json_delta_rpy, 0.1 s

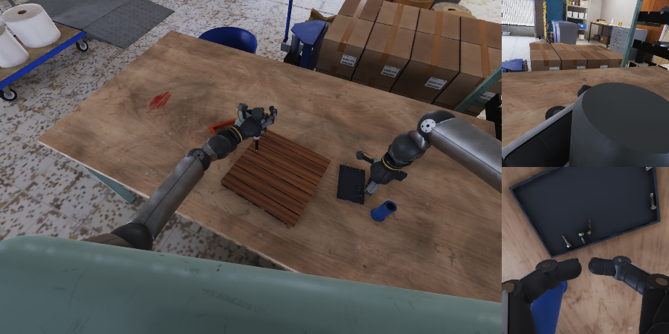R 530 -356 52, 0 1 -100, 91 -43 0, 6, tips 0 -13 129, 23 103 129, 0 11 130, -23 98 133. L 698 17 211, 77 -64 4, -64 -77 3, 0, tips 0 2 139, 23 31 53, 0 17 78, -23 34 48. Base. Camera 124 8 765, 51 7 -86, 14 -99 0

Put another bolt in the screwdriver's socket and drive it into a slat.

{"right": {"position": {"x": -0.1, "y": 0.1, "z": -5.4}}, "left": {"position": {"x": 0.6, "y": -0.9, "z": -0.1}, "thumb": {"thumb_x": 0.0, "thumb_y": -1.0, "thumb_z": -0.9}, "middle": {"middle_x": 0.5, "middle_y": 0.5, "middle_z": -1.5}}}
